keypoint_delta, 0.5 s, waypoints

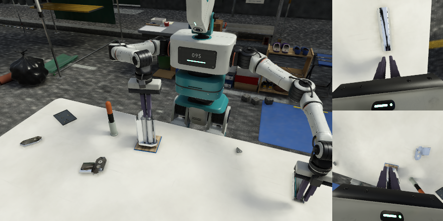R -96 592 812, 0 100 -1, -99 0 14, 8. L 535 822 546, 0 100 0, 92 0 -39, 13. Base. Camera 887, -1 58 82, 100 2 0

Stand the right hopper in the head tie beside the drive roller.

R500500500504500500495500501 L501517498499499500501499502 B500500500
